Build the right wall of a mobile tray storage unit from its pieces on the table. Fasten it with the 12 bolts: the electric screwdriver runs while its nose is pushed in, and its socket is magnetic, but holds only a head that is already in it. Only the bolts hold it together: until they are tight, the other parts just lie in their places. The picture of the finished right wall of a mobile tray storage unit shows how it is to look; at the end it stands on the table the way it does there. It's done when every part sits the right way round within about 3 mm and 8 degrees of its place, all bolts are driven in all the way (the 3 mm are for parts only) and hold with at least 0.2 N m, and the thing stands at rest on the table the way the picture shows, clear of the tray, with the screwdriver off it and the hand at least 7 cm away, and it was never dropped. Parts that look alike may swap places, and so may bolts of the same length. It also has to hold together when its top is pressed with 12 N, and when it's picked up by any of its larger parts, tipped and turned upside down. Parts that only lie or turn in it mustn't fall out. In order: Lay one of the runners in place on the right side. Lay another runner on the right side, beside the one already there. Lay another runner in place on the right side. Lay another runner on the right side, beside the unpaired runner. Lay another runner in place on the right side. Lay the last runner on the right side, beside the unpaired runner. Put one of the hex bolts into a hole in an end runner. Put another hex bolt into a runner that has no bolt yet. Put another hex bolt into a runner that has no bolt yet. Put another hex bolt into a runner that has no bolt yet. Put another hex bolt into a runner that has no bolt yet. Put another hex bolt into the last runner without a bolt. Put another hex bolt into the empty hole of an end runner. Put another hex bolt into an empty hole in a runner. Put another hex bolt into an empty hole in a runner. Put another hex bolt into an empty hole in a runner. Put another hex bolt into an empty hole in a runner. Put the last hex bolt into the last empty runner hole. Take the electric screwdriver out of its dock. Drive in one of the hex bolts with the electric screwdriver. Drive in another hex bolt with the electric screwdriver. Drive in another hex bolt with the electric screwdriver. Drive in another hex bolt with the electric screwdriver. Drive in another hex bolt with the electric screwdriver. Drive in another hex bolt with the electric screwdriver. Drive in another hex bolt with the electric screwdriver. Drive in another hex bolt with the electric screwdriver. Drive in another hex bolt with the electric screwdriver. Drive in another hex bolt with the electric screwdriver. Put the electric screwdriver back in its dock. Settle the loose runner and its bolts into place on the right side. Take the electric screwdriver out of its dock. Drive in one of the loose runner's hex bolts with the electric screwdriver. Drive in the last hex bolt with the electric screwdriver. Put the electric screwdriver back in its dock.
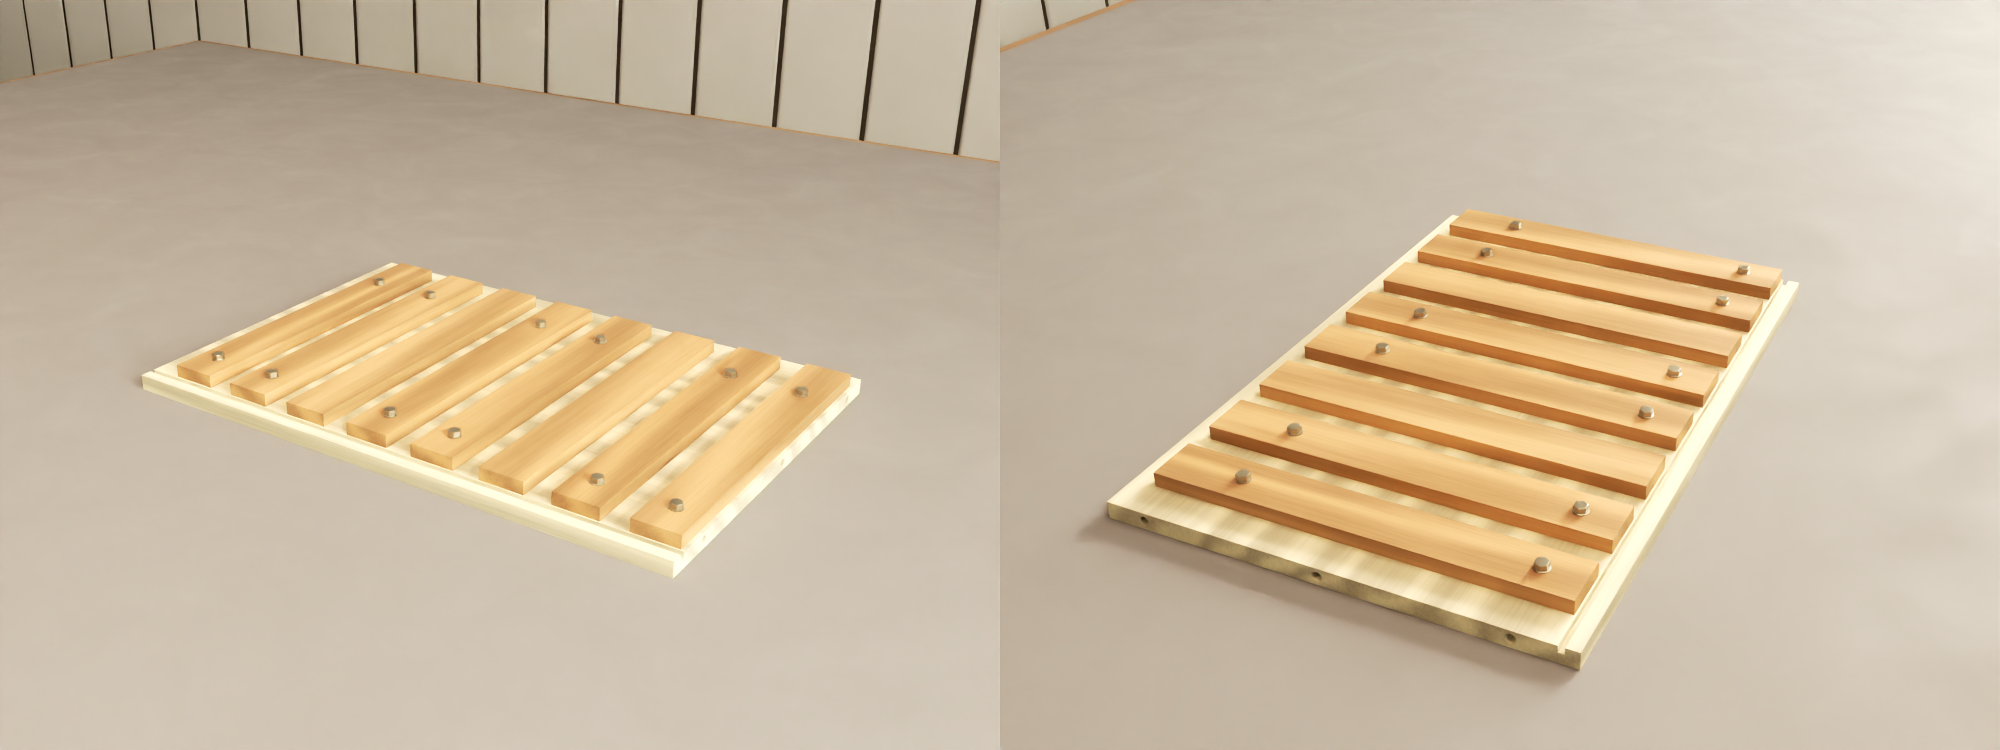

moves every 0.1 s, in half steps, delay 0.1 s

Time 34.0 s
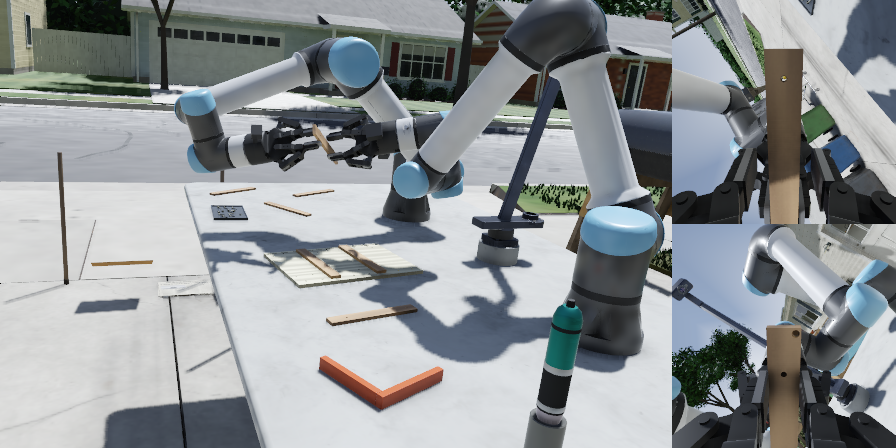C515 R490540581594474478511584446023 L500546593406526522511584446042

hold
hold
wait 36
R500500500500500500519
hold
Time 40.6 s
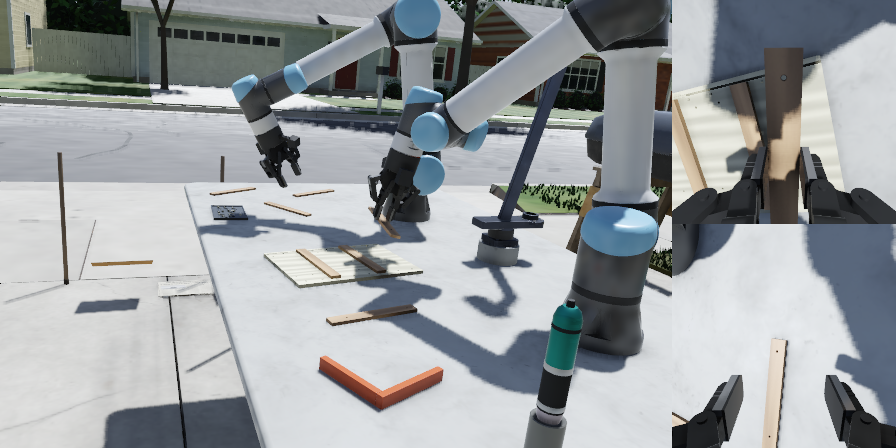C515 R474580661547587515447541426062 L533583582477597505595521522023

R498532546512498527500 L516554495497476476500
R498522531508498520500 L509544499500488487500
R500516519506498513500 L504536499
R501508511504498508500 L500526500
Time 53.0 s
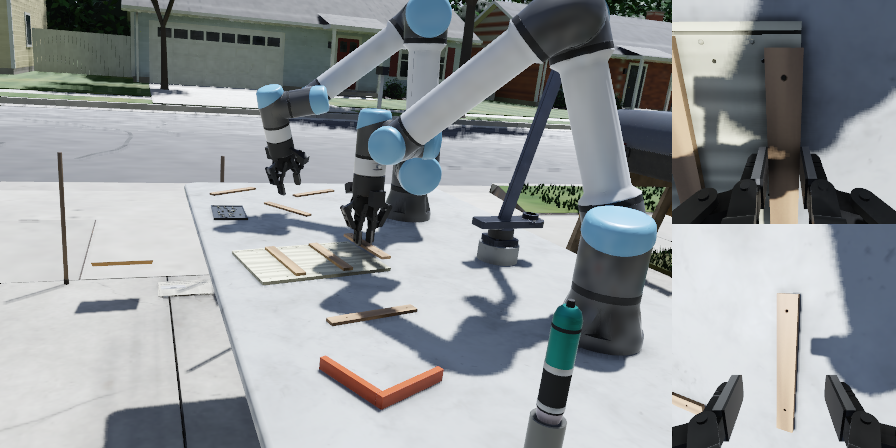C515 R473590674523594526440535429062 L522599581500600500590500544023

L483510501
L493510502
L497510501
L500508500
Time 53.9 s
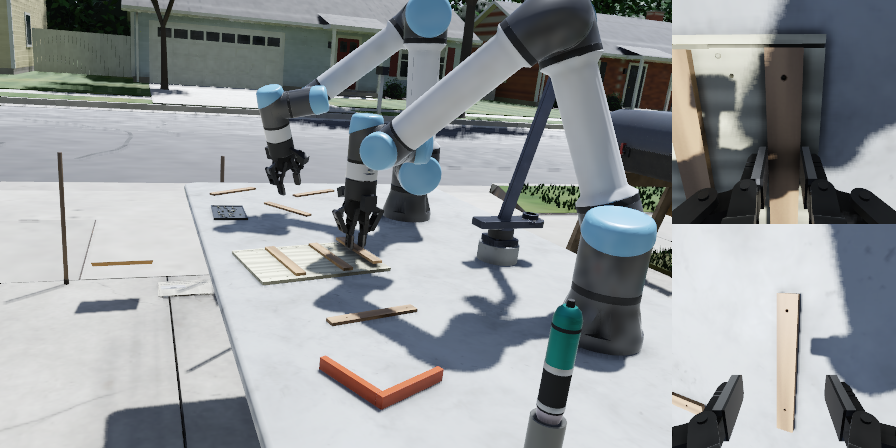C515 R473590674523594526440535429062 L518602582500600500590500544023

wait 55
L500500500501500503500
L502500501500500506500
L502504501
L500506500
L500508500
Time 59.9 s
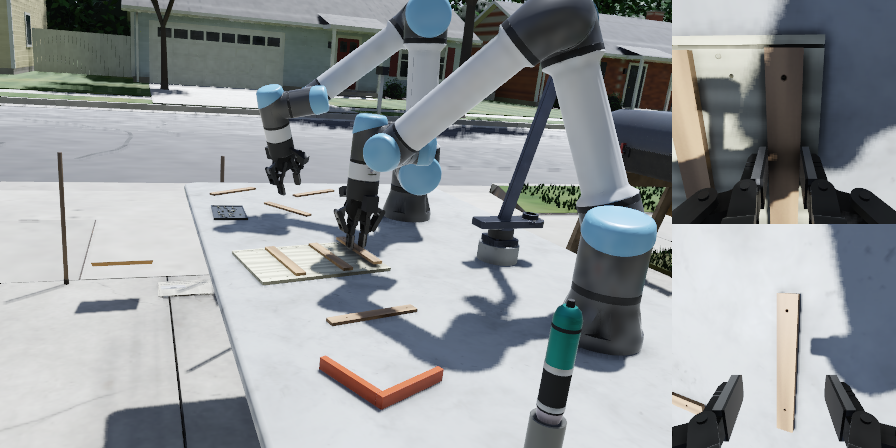C515 R473590674523594526439535429062 L518602582497600501590503543023

L500506500
L500504500
L500502500
L500502500
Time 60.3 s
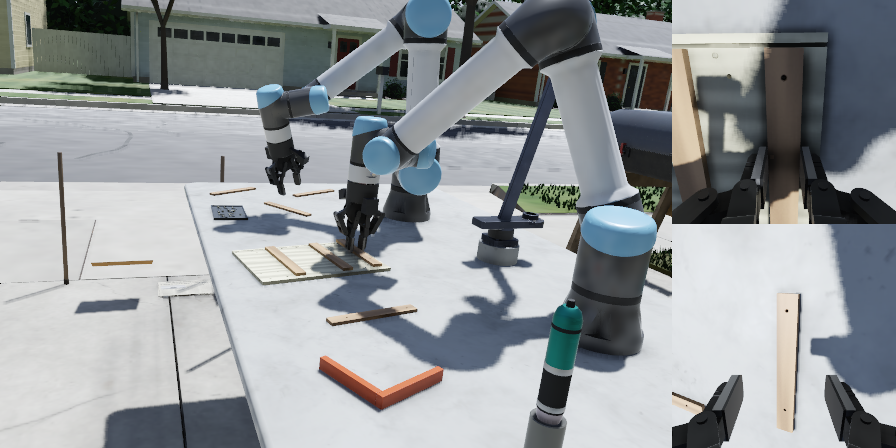C515 R473590674523594526440535429062 L518603582497600500590502544023

L500504500
hold
L500502500
L500502500
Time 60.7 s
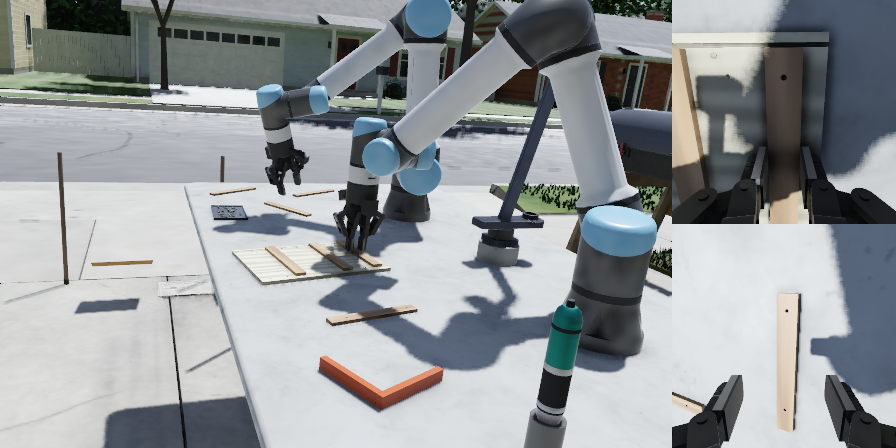C515 R473590674523594526440535429062 L518604582497600500590502544023

hold
L500502500
hold
hold
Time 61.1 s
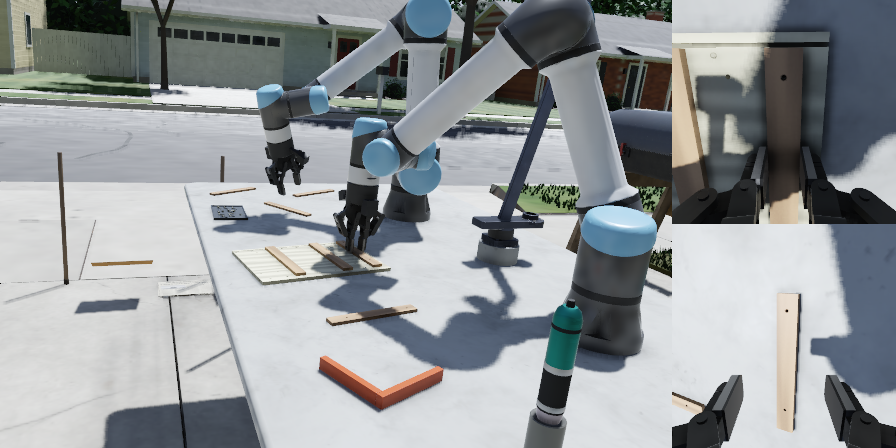C515 R473590674523594526440535429062 L518604582497600501590502544023

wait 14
L500500500500500500503
hold
hold
hold
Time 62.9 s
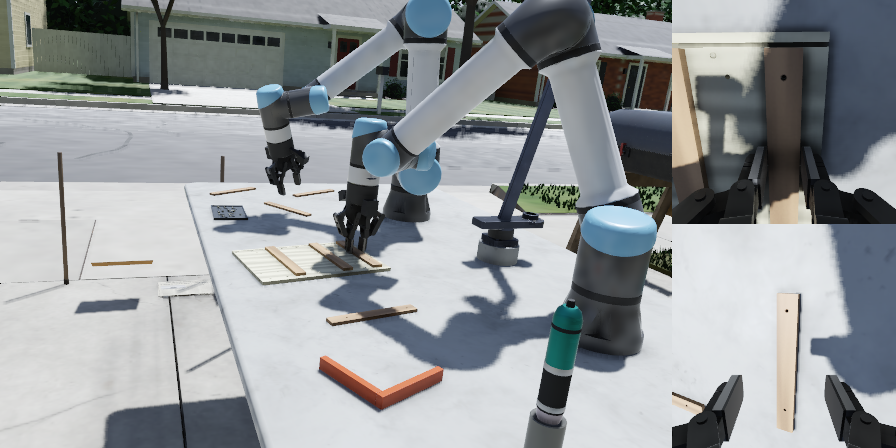C515 R473590674523594526440535429062 L518604582497600501590502544027

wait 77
R501504503497500501480
R501512509492502506500
R501522515484504512500
R501530521475502519500
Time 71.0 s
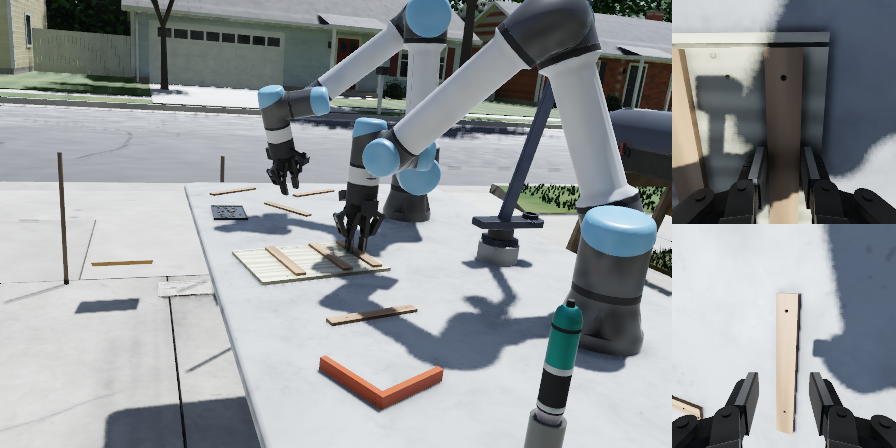C515 R473591675522595524438532428042 L518604582497600501590502544027

R503536524474502523500
R503536524476502524500
R502534520481500519500
R501530511489498513500
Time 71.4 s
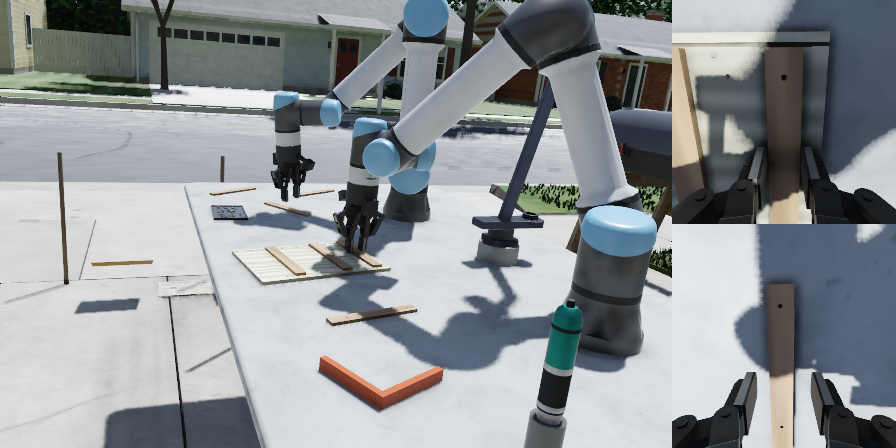C515 R473598680508600505434509426042 L518604582497600501590502544027

R501526504496500507500
R499518502499500504500
R499514502
R499510502
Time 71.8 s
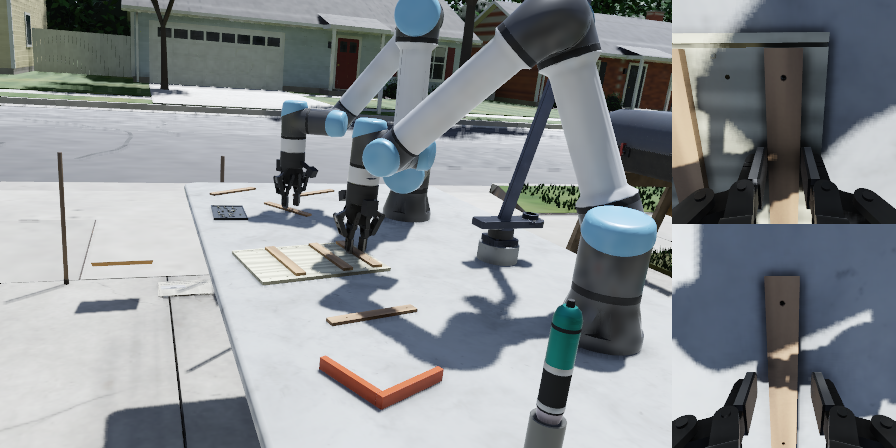C515 R474604682501600500434501425042 L518604582497600501590502544027

R500508500
hold
R500504500500500500481
hold
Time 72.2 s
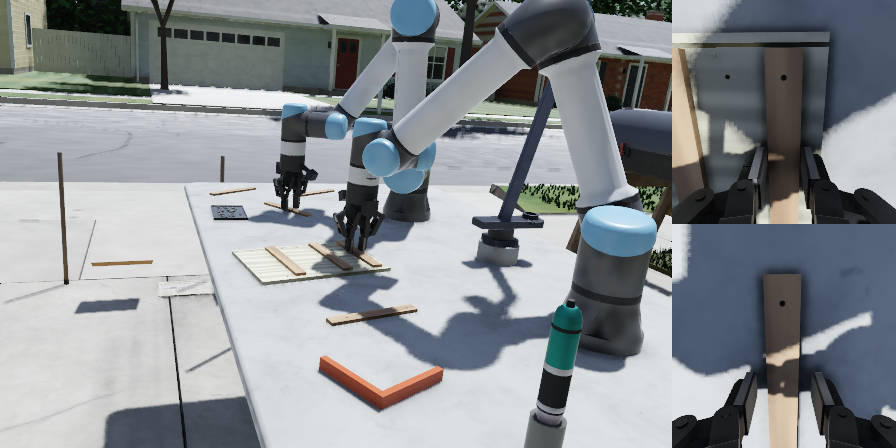C515 R473606682501600500434501425042 L518604582497600501590502544027

hold
hold
hold
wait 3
R500500500500500500497
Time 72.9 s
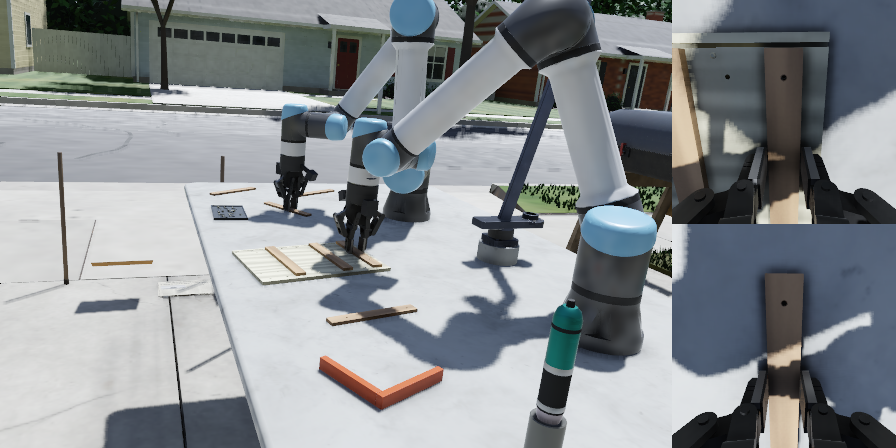C515 R473606682501600500434501425024 L518604582497600501590502544027

R500500500500500500509
hold
hold
hold
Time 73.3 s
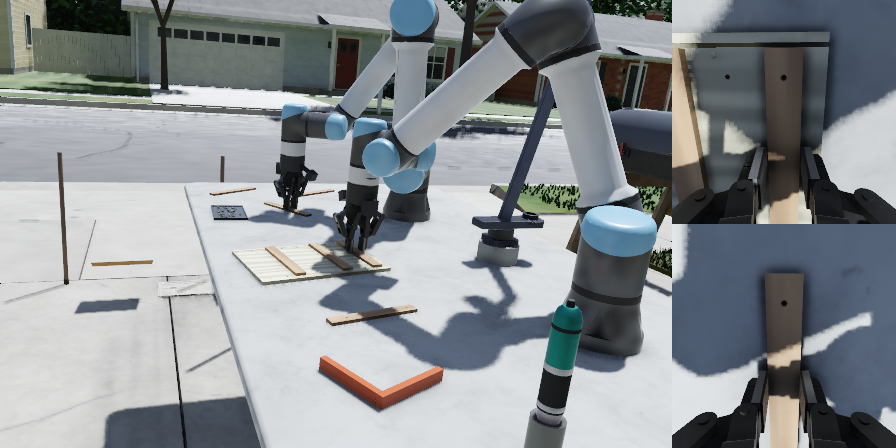C515 R473606682501600500434501425024 L518604582497600501590502544027

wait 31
R500490500 L500492500
R501472498 L500474500
R504452489500492500500 L500452487500504500500
R512438468500476500500 L502438463500514500500
R520440445500458500500 L503436440498526499540
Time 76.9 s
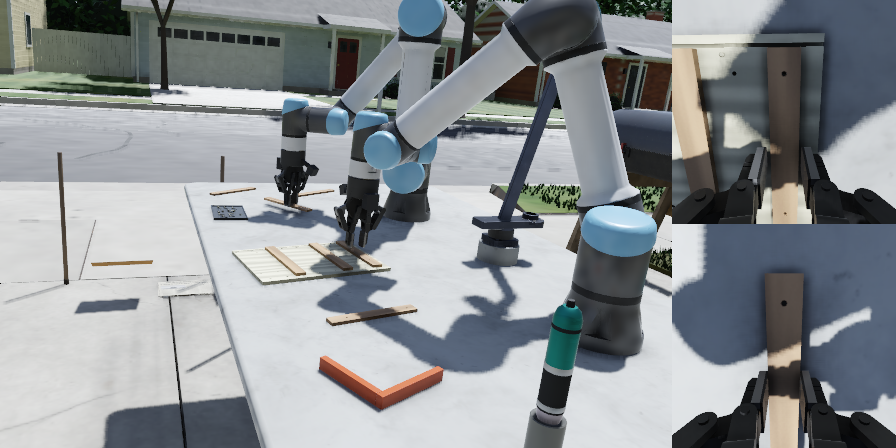C515 R474600681501600500436501423024 L519599581497600501590503543026

R527454423500440500500 L502442421498534499540
R531472409501430498500 L504450411498538499540
R533480405500428500500 L503452406497540497526
R533484405498428499500 L501452406497540497500
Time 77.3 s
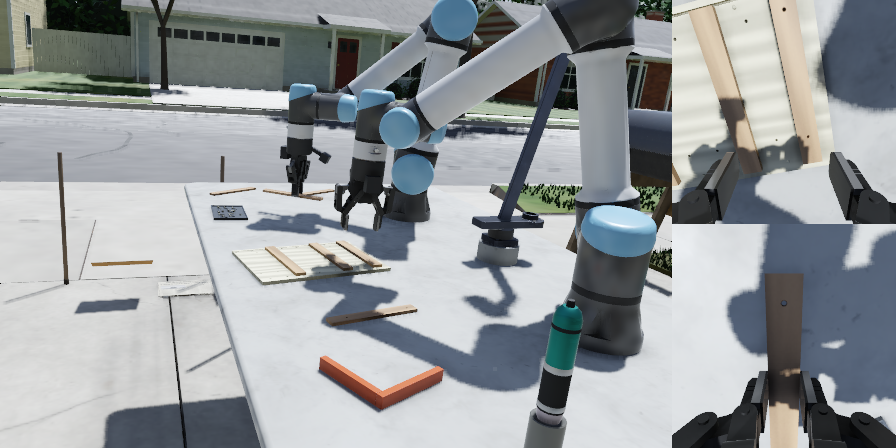C515 R479590665501600501472502404024 L519586565497600501598503520068

R533486404498428499500 L502454402496540499500
R533490405499428497500 L503460404496540499500
R533492404499426497500 L504460403496540499500
R531494405496428499500 L504464403497540497500
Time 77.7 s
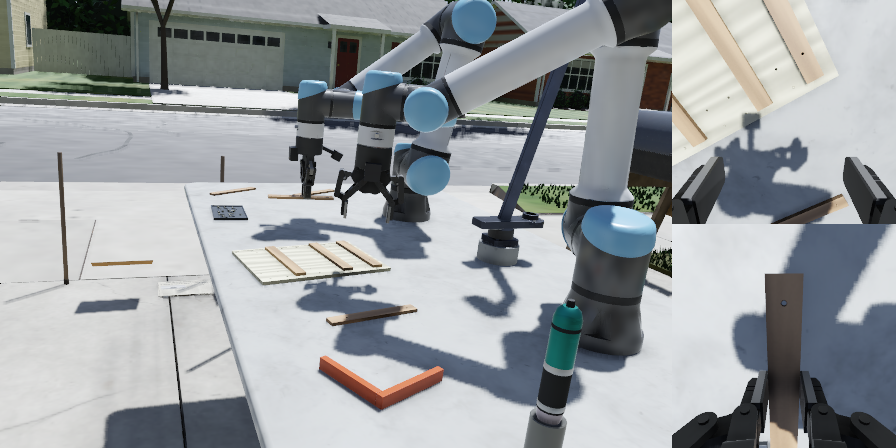C515 R486587645500600502526502404024 L520576544497600501599503490085

R533496405498428499500 L503464400497540497500
R533500405498428499500 L502464398496542499500
R535504404498428499500 L503466398496542499500
R534506406498428499500 L503470400497542497500
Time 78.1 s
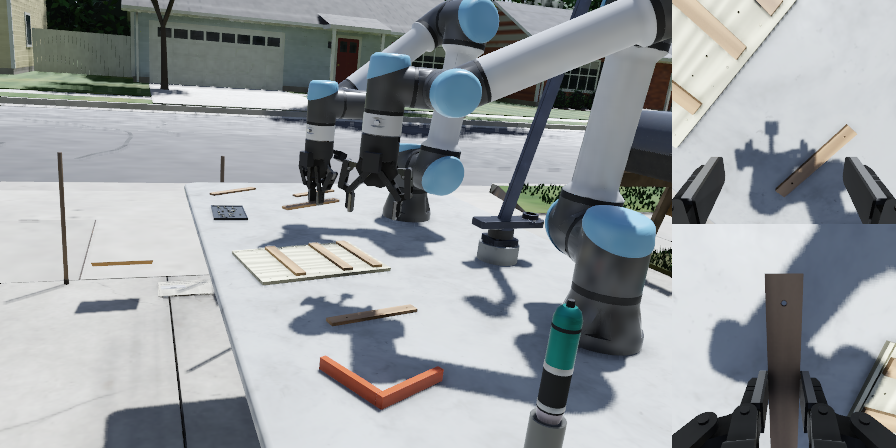C515 R493586624500600502573501431024 L521568523498600501592502460085

R535508404498428499500 L504470396497542497500
R533512405496428499500 L507472395499542497500
R533514404496428499500 L505476394498542499500
R532516407498430499500 L502478396496542499500
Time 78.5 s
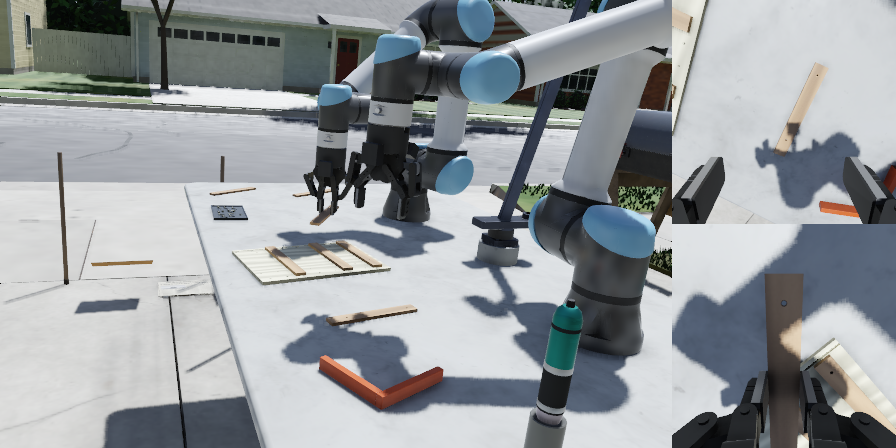C515 R501588604500600502598501479024 L522562501499600501574501433085

R531518411498432499500 L503480398497542497500
R528520421498440499500 L502484402499540497500
R524526432498450499500 L502486408498538499500
R515530452498464499500 L504490423498532499500
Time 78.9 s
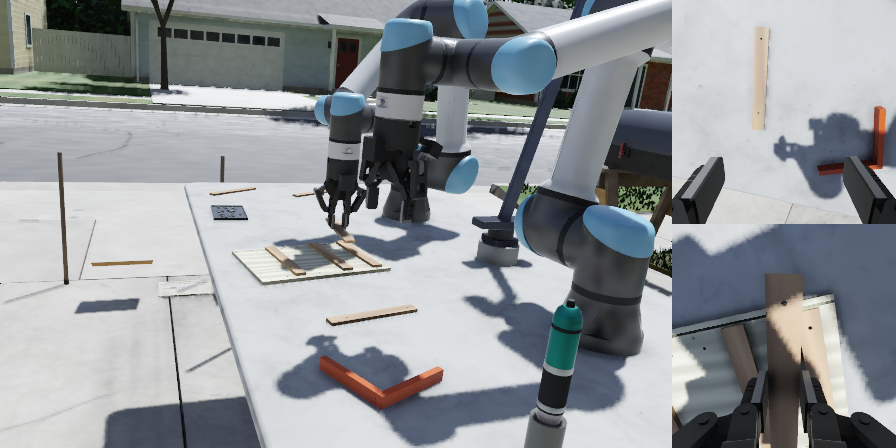C515 R508592585500600502596500529024 L523557479499600501550501413085

R508534475498482499500 L503492438499524497500
R502532492 L500494454499518497500
R498526499 L500496468498514499500
R497518501 L500500481
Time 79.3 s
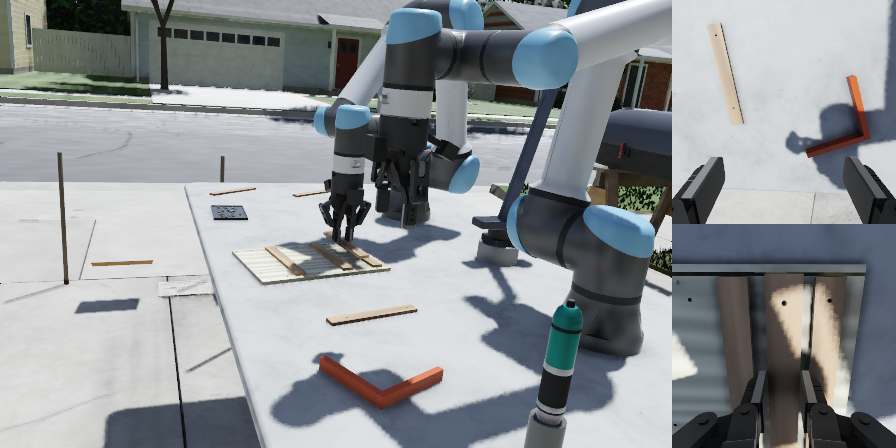C515 R510598578500600502590499544024 L523555465500600501532501405085

R500512500 L501500492500502500500
R500508500
hold
R498502499
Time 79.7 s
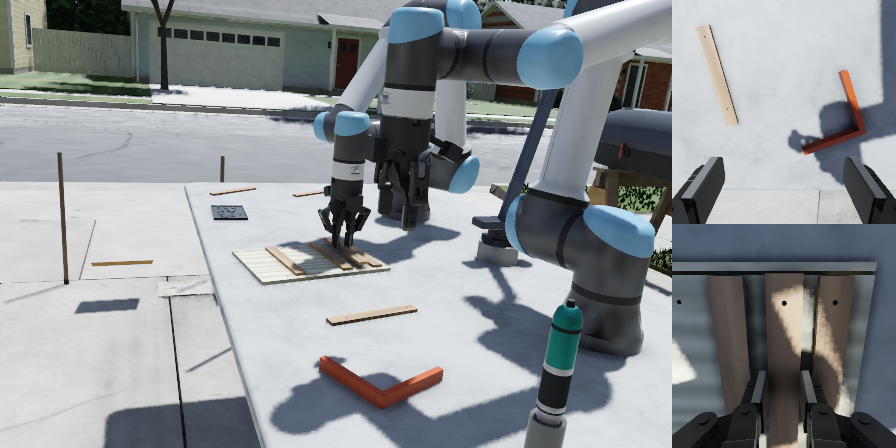C515 R510601578500600501590500544024 L523555463500600501529501404085

R501502498
R501500498500498500500 L498500499
R500500500
hold
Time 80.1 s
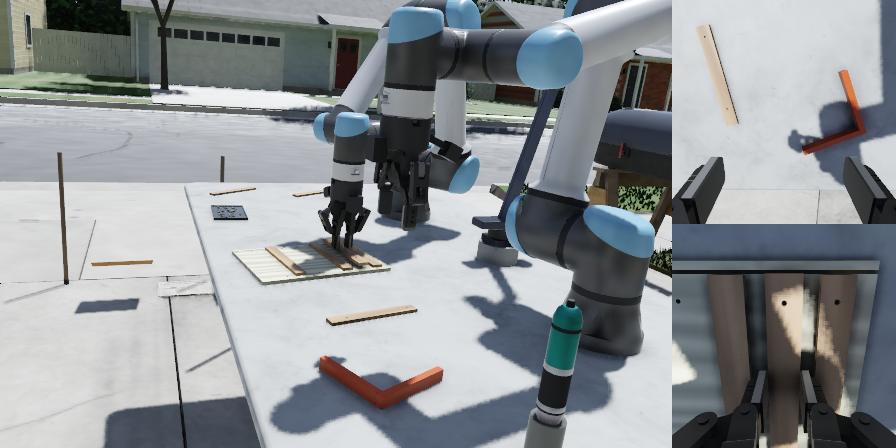C515 R510602578500600501590500544024 L523555463500600501529501404085

hold
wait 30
R499500497499502497500
hold
R500504500
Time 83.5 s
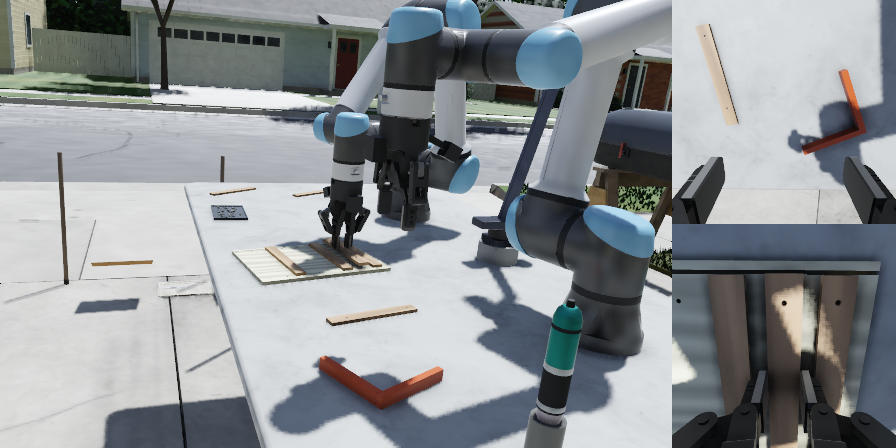C515 R510602578500600501590499544024 L523555463500600501529501404085

R500506500
R500506500
R500504500
R500504500
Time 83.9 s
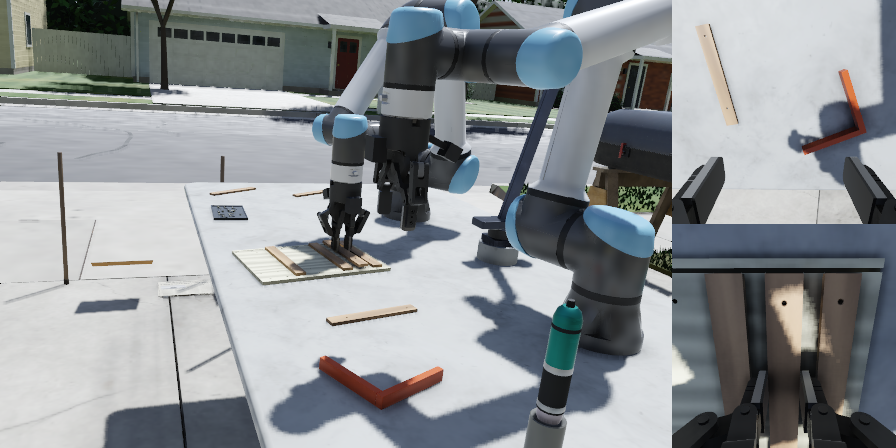C515 R510603578501600501590499544024 L523555463500600501529501404085

R500504500
R500504500
hold
R500502500
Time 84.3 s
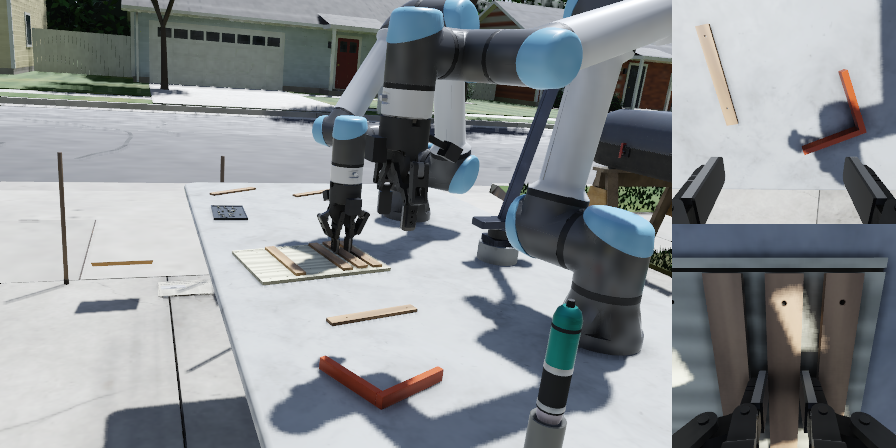C515 R510604578501600501590499544024 L523555463500600501529501404085

R500504500
hold
hold
hold
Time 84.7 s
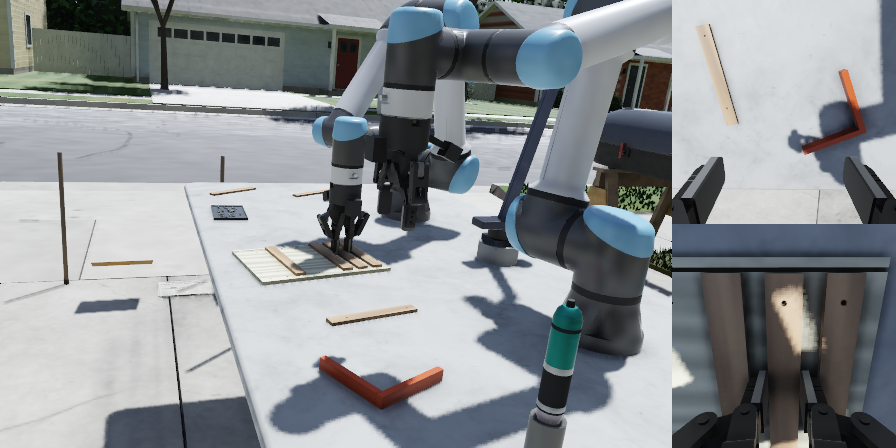C515 R510604578501600501590499544024 L523555463500600501529501404085

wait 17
R500500500500500500514
R500500500500500500503
hold
hold
hold
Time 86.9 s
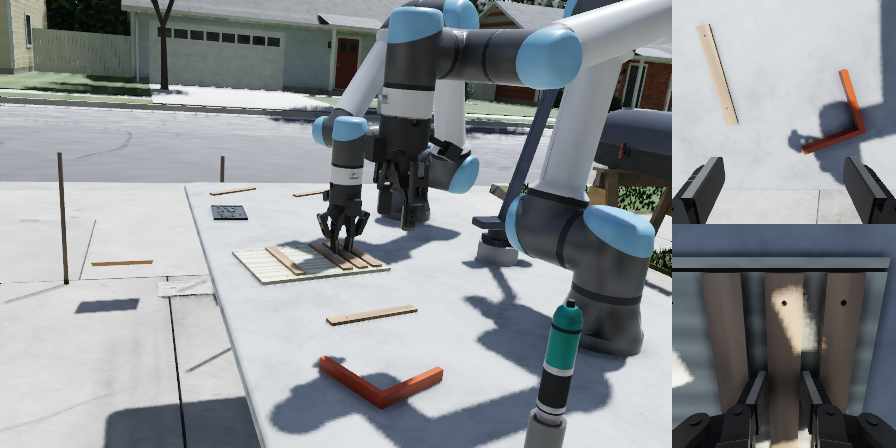C515 R510604578501600501590499544026 L523555463500600501529501404085

hold
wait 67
R500494500
R500474500
R499458510500502500500
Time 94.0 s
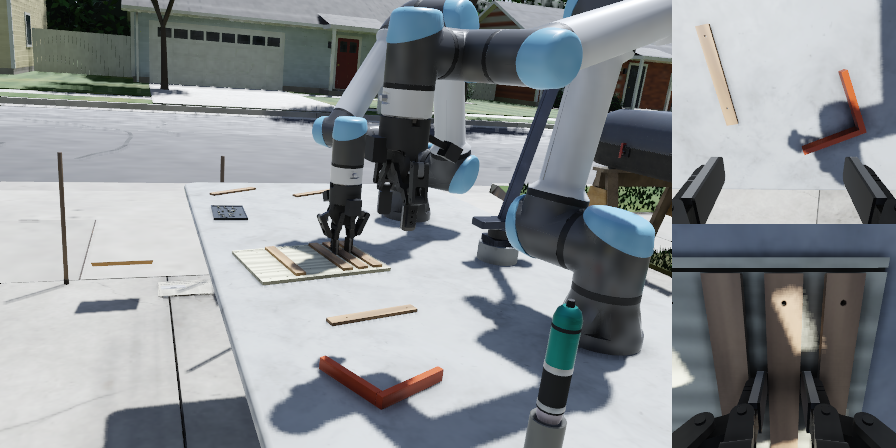C515 R510604578501600501590499544027 L523555463500600501529501404085

R493452540503508499500
R492458571503514497500
R490468591504518495500
R490478604506520496536
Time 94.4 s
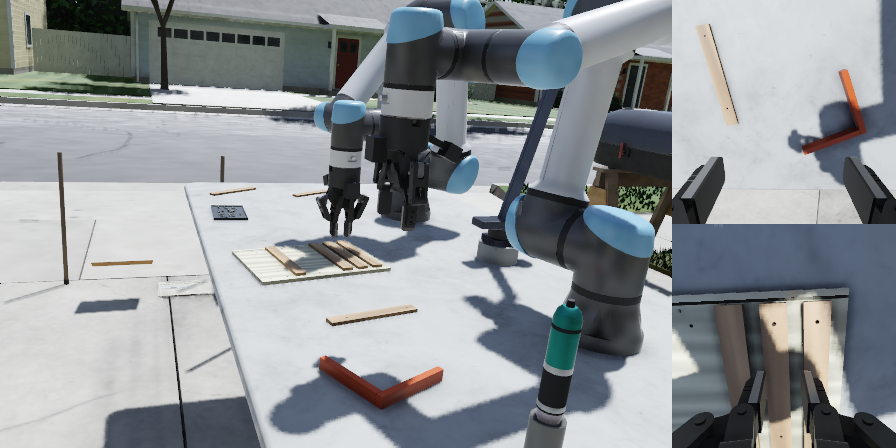C515 R508594586502600501592498539027 L523555463500600501529501404085

R489484606506520496500
R489486606506520496500
R488486608508520494500
R488486610506522494500
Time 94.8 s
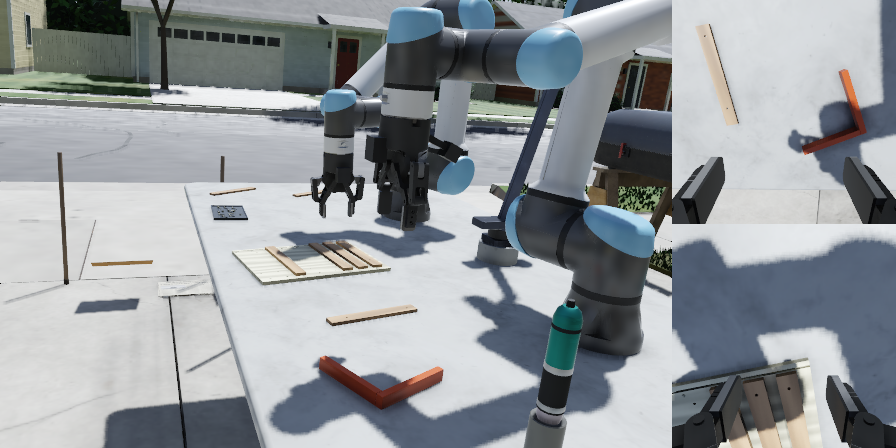C515 R506590608505600503597494525062 L523555463500600501529501404085

R488488608506522494500
R488490608506520496500
R488490608506520496500
R486492609504522493500
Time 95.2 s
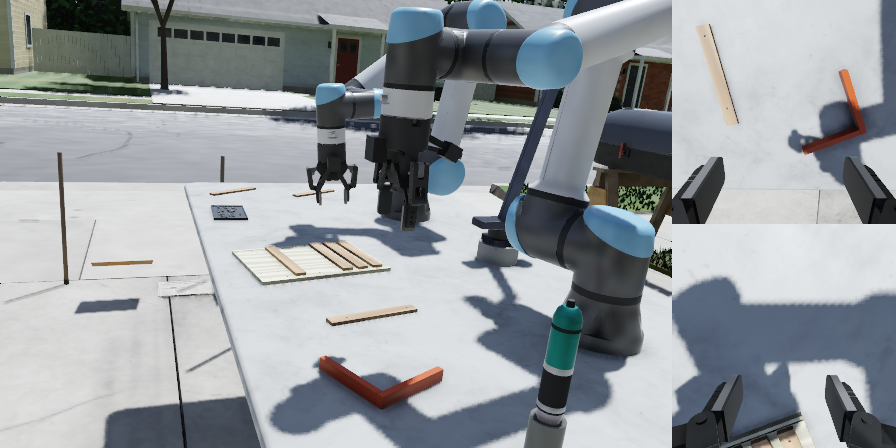C515 R504587631510599504599490509063 L523555463500600501529501404085

R487494607504520493500
R487494607504520493500
R487494607502520492500
R488496610502522492500
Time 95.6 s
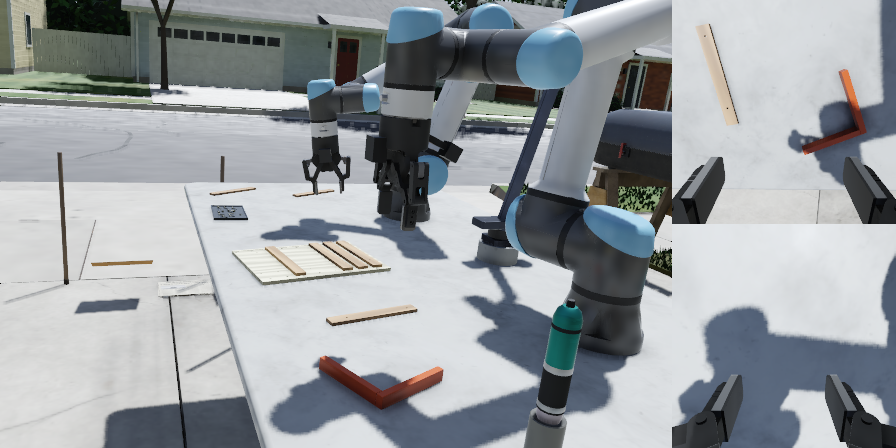C515 R501586655515599503599485493063 L523555463500600501529501404085

R488498610502522494500
R488498608502520494500
R488500608502520492500
R488502610501522492500
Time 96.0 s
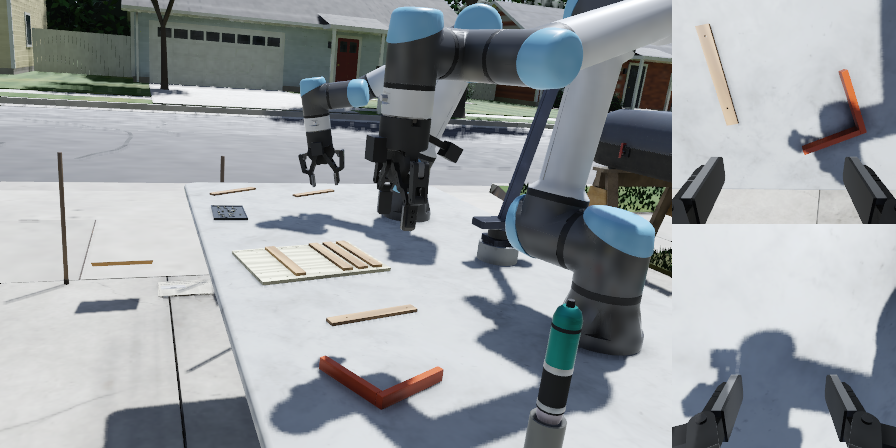C515 R498585678520598499596480478063 L523555463500600501529501404085

R486504609500522494500
R486504609500520494500
R489506606500520494500
R488506610497520495500
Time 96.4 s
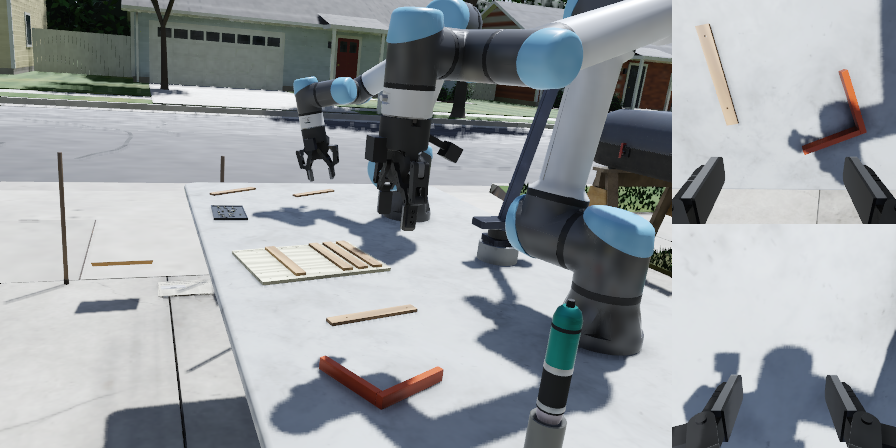C515 R496585701524597494590475464063 L523555463500600501529501404085

R487508607497520495500
R487510605497520495500
R487510607497520495500
R488510603497520497500
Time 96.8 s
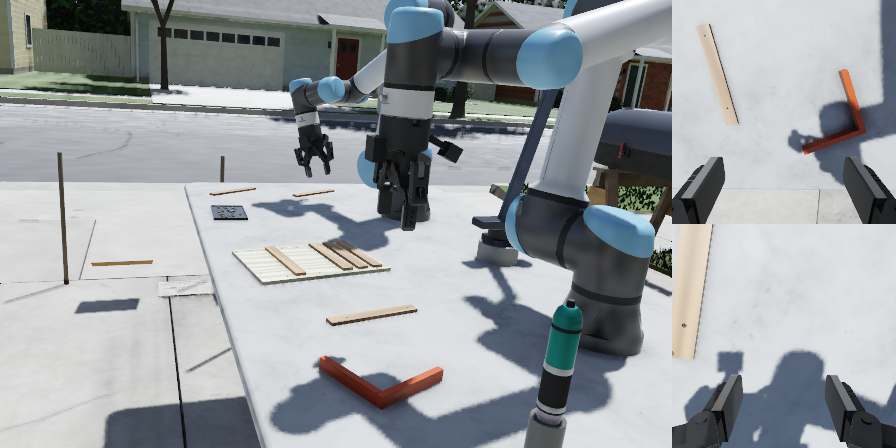C515 R493587724527595487582470451063 L523555463500600501529501404085

R489512593497518497500
R489510579497516497500
R492508565497512497500
R495506549498510499500
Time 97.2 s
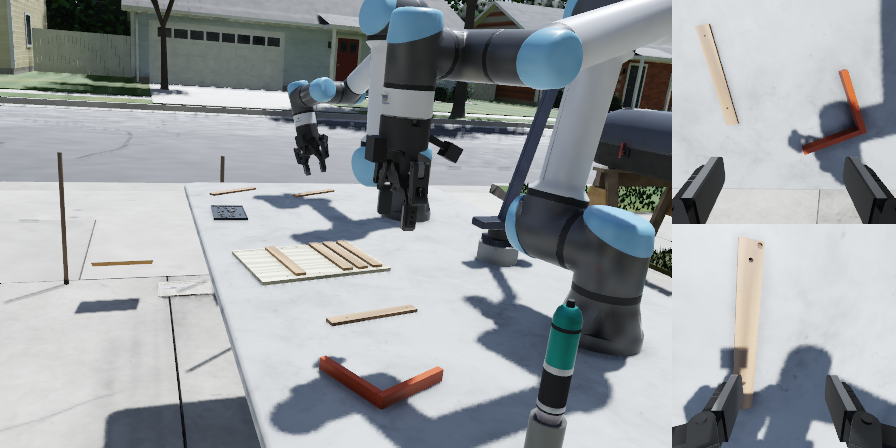C515 R491589744527594480574466441063 L523555463500600501529501404085

R495506534
R497504522500504500500
hold
R499500504
